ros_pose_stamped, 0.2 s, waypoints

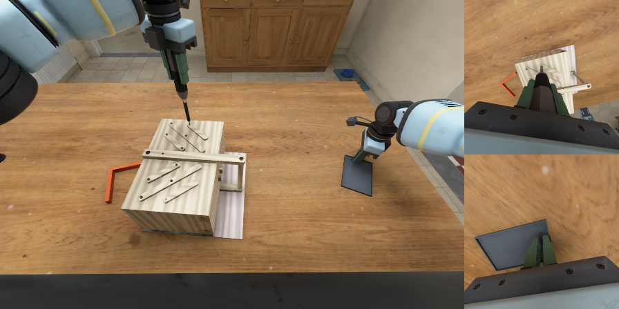R 597 -460 22, 0 0 -100, 90 -44 0, 7. L 624 130 330, -1 0 -100, -52 -85 0, 29. Base. Camera 172 0 584, 62 0 -78, -1 -100 0
right_pose: {position: {x: 0.5972, y: -0.4603, z: 0.0221}, orientation: {x: 0.849, y: 0.529, z: 0.000, w: 0.001}}
right_gripper: {position: 0.0075}
left_pose: {position: {x: 0.6235, y: 0.1299, z: 0.3300}, orientation: {x: 0.962, y: -0.272, z: -0.004, w: 0.001}}
left_gripper: {position: 0.0294}
base: {forward: 0.0000, left: 0.0000, turn_left: 0.000}

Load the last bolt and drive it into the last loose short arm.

right_pose: {position: {x: 0.5972, y: -0.4603, z: 0.0206}, orientation: {x: 0.849, y: 0.529, z: 0.000, w: 0.001}}
right_gripper: {position: 0.0087}
left_pose: {position: {x: 0.6233, y: 0.1299, z: 0.3311}, orientation: {x: 0.962, y: -0.272, z: -0.003, w: 0.001}}
left_gripper: {position: 0.0002}
